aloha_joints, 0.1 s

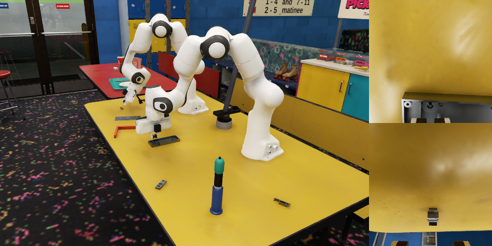R joints 14 26 -40 144 140 30 38, 452 -596 52, 60 -14 -79, 22 98 0, 44. L joints 15 32 22 126 -26 25 -30, 478 10 42, 0 -3 -100, -100 -4 0, 8. Camera 1016 1326 711, -45 -81 -39, -88 48 1
[0.254, 0.563, 0.391, 2.206, -0.447, 0.431, -0.529, 0.10, 0.239, 0.449, -0.693, 2.509, 2.442, 0.524, 0.662, 0.55]

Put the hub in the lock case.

[0.254, 0.563, 0.392, 2.206, -0.447, 0.431, -0.529, 0.11, 0.238, 0.452, -0.692, 2.509, 2.444, 0.527, 0.662, 0.30]
